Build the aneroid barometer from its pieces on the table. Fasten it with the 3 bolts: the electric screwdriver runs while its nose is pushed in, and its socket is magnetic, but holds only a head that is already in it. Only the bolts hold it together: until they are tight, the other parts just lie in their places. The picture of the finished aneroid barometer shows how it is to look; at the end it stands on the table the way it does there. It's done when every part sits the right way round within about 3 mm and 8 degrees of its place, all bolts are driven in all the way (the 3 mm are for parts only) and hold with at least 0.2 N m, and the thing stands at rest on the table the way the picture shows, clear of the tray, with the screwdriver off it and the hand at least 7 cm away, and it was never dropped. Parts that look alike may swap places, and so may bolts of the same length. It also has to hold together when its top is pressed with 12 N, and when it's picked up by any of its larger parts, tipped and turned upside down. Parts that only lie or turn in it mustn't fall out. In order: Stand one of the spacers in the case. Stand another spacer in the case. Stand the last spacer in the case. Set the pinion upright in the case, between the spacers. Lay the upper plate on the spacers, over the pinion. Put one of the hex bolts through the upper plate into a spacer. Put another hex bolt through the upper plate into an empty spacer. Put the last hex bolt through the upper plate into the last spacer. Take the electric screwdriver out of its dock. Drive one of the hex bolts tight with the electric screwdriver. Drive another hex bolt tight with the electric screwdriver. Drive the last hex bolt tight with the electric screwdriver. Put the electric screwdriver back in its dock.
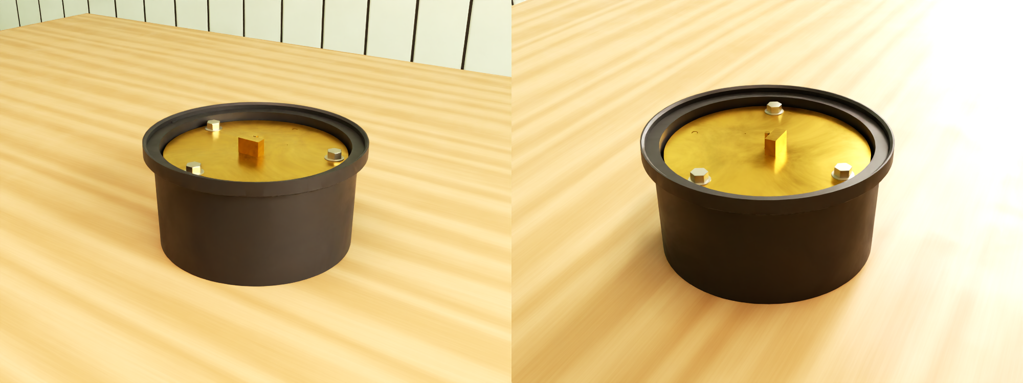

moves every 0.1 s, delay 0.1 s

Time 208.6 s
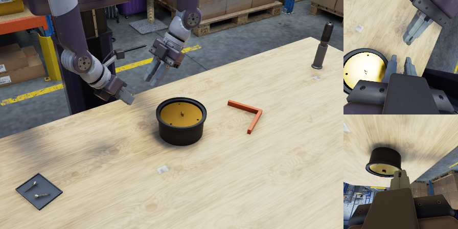C538 R468653462551579535430514570005e427540457 L481643470449580469425476562021e503529504

R513493514511514501500 L494494502501494507500
R511494512509511501500 L495495502501495506500
R507495509506508501500 L495497502501497504500
R504496506504505500500 L496498502501498502500
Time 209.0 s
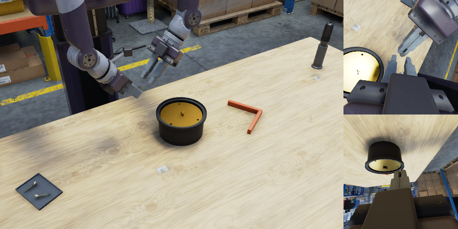C538 R473650467555575536444501583005e430540459 L479641470445576466423469555021e504529505

R502498504
hold
hold
R499499500
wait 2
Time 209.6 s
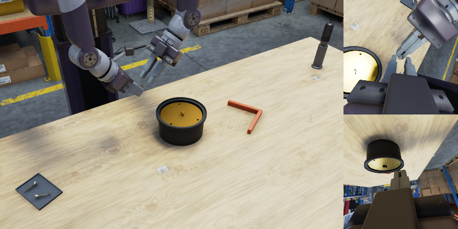C538 R474649468556574536446499584005e430539460 L478641470444576466422467554021e503529505

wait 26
L498502499
L496505498
L494507496499500501500
L492508495
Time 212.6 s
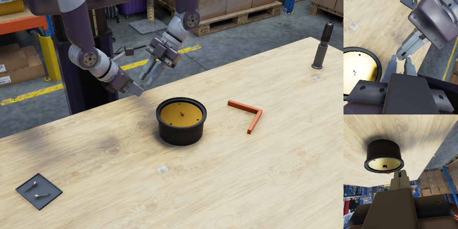C538 R474649468556574536446499584005e430539460 L477642470444575466422467554021e503531504

L493507496
L496505498
L498502499
hold
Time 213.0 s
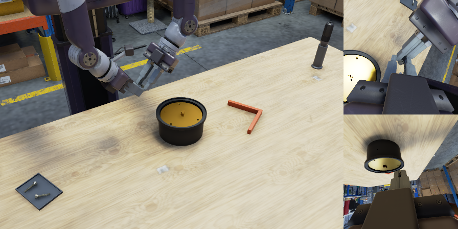C538 R474650468556574536446499584005e430539460 L475645468443575465423467554021e502534502

L499500501500500499479
hold
hold
L499500500500500500500
hold
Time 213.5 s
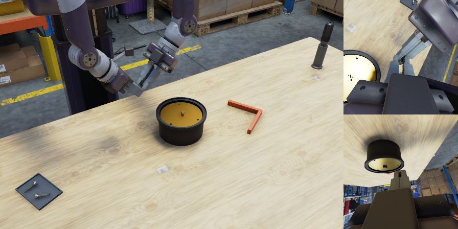C538 R474650468556574536447499585005e430540460 L475645468444575465423467554013e501534502

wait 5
L500500500500500500515
L500500500500500500508
hold
hold
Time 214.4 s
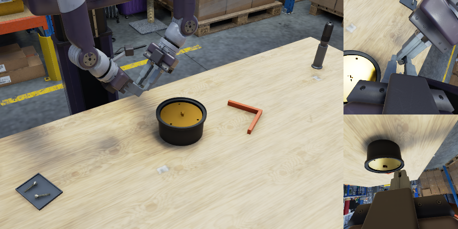C538 R474650468556574536446499584005e430539460 L475645468443575465423467555022e502534502

hold
L499499501
L500498501
L500498501
L500498501
L499499501500500500479
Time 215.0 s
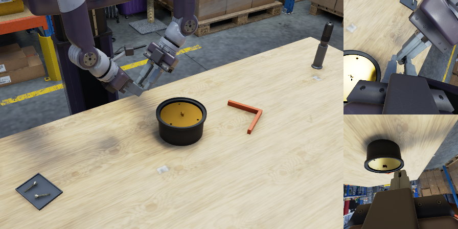C538 R474649468556574536446499584005e430539460 L476645468443575465423467554021e502534502

hold
hold
hold
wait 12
R499499502500500500514
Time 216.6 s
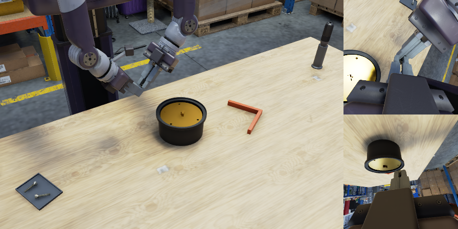C538 R474650468556574536447499585005e430539460 L475645468443575466423467554009e502534502

R499499502500500500511
L500499501
hold
hold
hold
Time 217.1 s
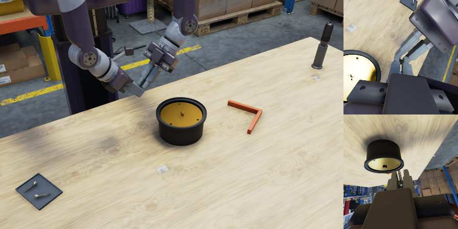C538 R474649468556574536447499585016e430539460 L476645468443575465423467554009e502534502

hold
R498498500 L500498501
R495496498500500500530 L501497502
R490492495 L505495503500500498500
R485489491 L511495503501500497500
R478490486498499502500 L518498501503501494500
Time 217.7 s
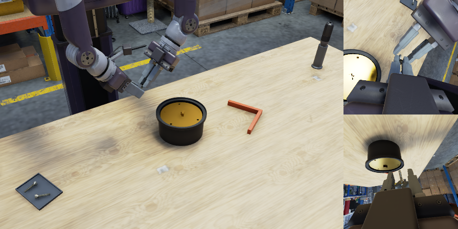C538 R472648467556574536447499585045e429538459 L477644469444575465423468554009e502533503

R472495480497498503500 L524503499505502490500
R468504476495497505500 L530508496507503486500
R466511472493497507500 L535510493508503483500
R464516469492496508500 L538511492509503482500
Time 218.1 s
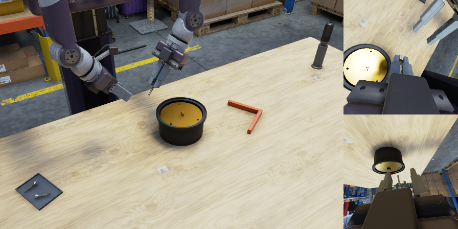C538 R461646459553578534445501583046e421535455 L486645468453584472420474555009e504530504

R463519467491496509500 L540511492509504481500
R462519467491496510500 L540511491509504481500
R460518466491495510500 L540510491509504482500
R460519467491495510500 L538511492509503482500
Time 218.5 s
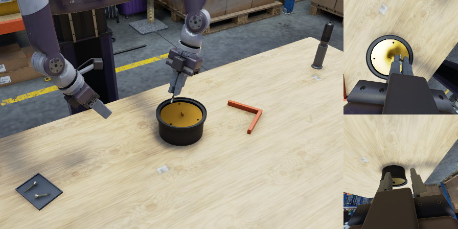C538 R446654445542587527440504580046e413538450 L503649464474595485419487557009e503532501

R461520467491495510500 L535513493508503483500
R461520467491495510500 L528514494506503486500
R459519465491495510500 L521514496505502490500
R458518465492495510500 L512511498503501494500
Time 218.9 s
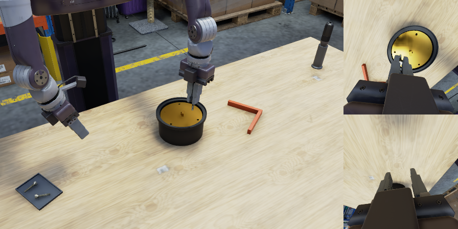C538 R430662431528594519434505575046e406543445 L517655460495600496420498560009e503539498

R458518465492495511500 L505508500
R459517466492495511500 L501505502
R460516467492495511500
R463517470492495510500
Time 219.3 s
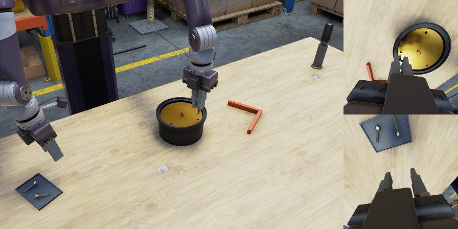C538 R413670416514598511428503569046e399551441 L520658460500600499420501561009e503544497

R468519473493496509500
R476519479495497507500
R483518486496498505500
R491514493497499503500 L500499501
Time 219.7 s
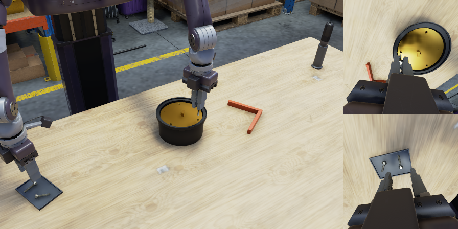C538 R400677405502600504424500565046e394561440 L520659460500600499420501560009e503544497

R497510499
R500505501499500501500
hold
hold
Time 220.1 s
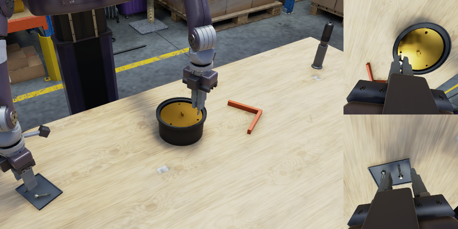C538 R397682403500600502423499564046e394566440 L520659460500600499420501560009e503544497

hold
hold
hold
hold
hold
hold
R500499501
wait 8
L500500501500499500500
L500502501500494500500
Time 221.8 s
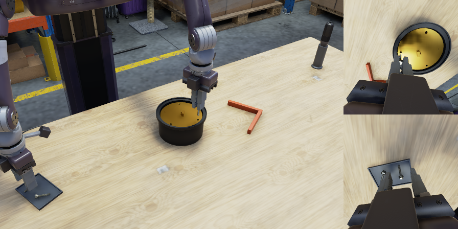C538 R397683403500600501423499564046e394567440 L520659460500600499420500560009e503544497

L500504502500488500500
L500505502500484500500
L500506501500482500500
L500505500500482500500
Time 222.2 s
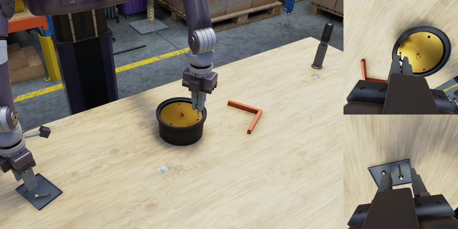C538 R397683403500600501423499564046e394567440 L520661460500600500411500545009e503546497

L500503501500481500500
L501502501500481500500
L501501501500482500500
L500500501500491500500
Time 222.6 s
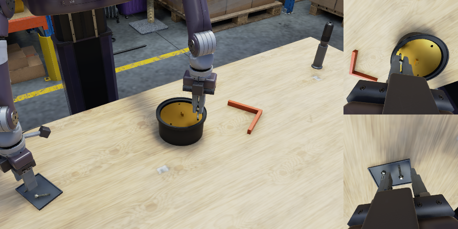C538 R397683403500600501423499564046e394567440 L520662459500600500402500520009e503548496

L499500502500505500500
L499500502500516500500
L500500501499519500500
L500500501499519500500
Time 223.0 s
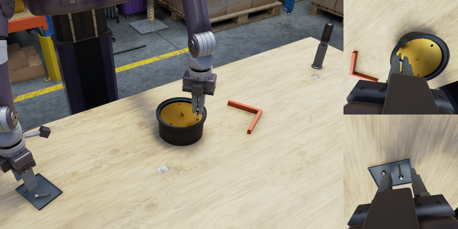C538 R397683403500600501423499564046e394567440 L520663460500600500404500528009e503548496

L500500502500518500500
L500500502500519500500
L500500502500519500500
L499500502500519500500
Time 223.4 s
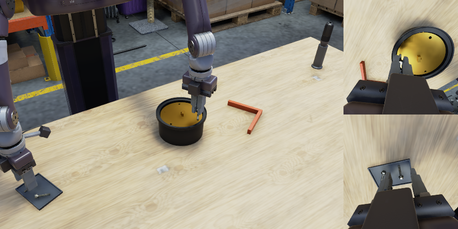C538 R397683403500600501423499564046e394567440 L520663460500600500415500553009e503549496

L499500502500518500500
L499499502500518500500
L499499502500518500500
L499500502500519500500
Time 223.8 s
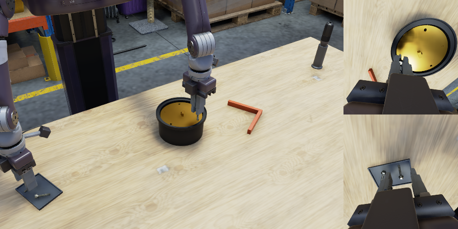C538 R397683403500600501423499564046e394567440 L519663460500600500432500573009e503549496

L499500502500519500500
L499500502500519500500
L499501502500519500500
L499501502500518501500
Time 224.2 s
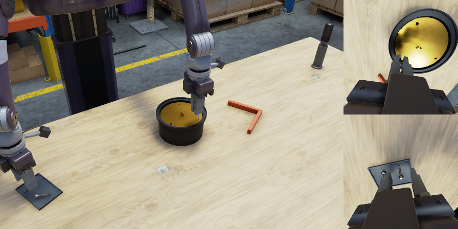C538 R397683403500600501423499564046e394567440 L519663460501600500455501589009e502548496

L499502502500518501500
L499502502500514501500
L499504501500508500500
L499504501
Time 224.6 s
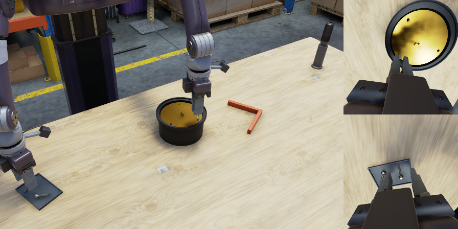C538 R397683403500600501423499564046e394567440 L519664460501600500476501597009e502549496

L500504501
L500504502500495501500
L500504502500488501500
L500504502500483500500
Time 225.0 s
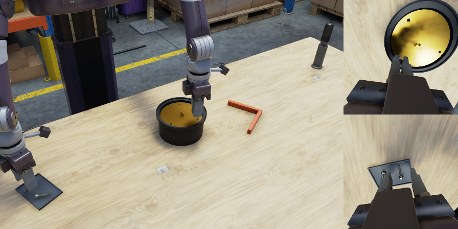C538 R397683403500600501423499564046e394566440 L519666460500600500473500596009e502551496

L500504501500481500500
L500503501500481500500
L501502501500481500500
L501501501500481500500
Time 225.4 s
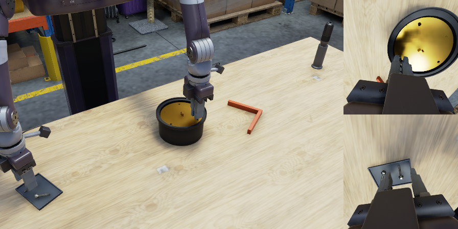C538 R397683403500600501423499564046e394566440 L519668460501600500448501586009e502553496

L501501501500481500500
L501501501500481500500
L500501501500481500500
L500501501499486500500
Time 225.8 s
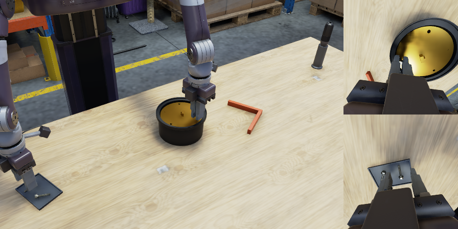C538 R397683403500600501423499564046e394566440 L520669460501600500427500568009e503554496

L500501501499493500500
L500501501500497500500
L500501501
L499501501
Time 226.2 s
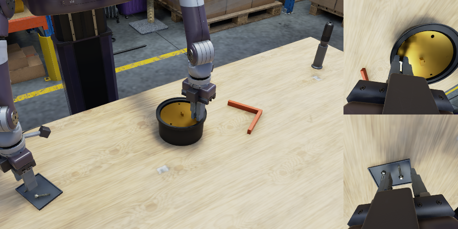C538 R397683403500600501423499564046e394567440 L520670460501600500420501560009e503555496

hold
L499501502
L500501502
L500501502
